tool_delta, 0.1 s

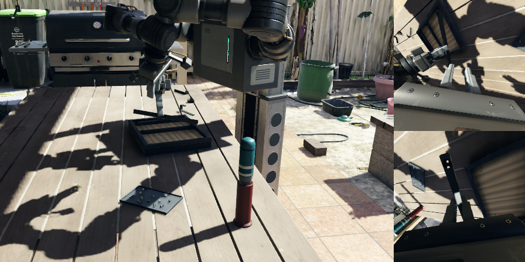R -119 389 1247, 11 92 -38, -12 40 91, 13. L -125 275 1109, -14 85 50, -39 42 -82, 26. Base. Camera 543, 1 34 94, 100 -2 0

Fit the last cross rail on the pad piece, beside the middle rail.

R478545525468484489487 L500500500500500500500 B500500500
